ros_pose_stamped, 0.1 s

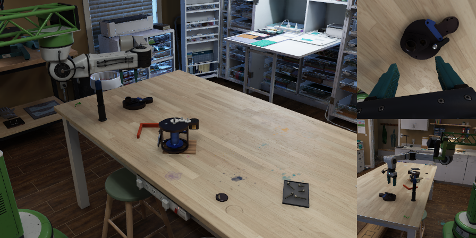R 831 186 166, 0 0 -100, 83 -56 0, 70. Base. Camera -394 -1416 896, 64 63 -44, 69 -72 -2
pose: {position: {x: 0.8313, y: 0.1859, z: 0.1659}, orientation: {x: 0.884, y: 0.468, z: -0.002, w: 0.000}}
gripper: {position: 0.0701}
base: {forward: 0.0000, left: 0.0000, turn_left: 0.000}

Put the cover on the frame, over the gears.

pose: {position: {x: 0.8400, y: 0.1893, z: 0.1445}, orientation: {x: 0.867, y: 0.499, z: -0.002, w: 0.000}}
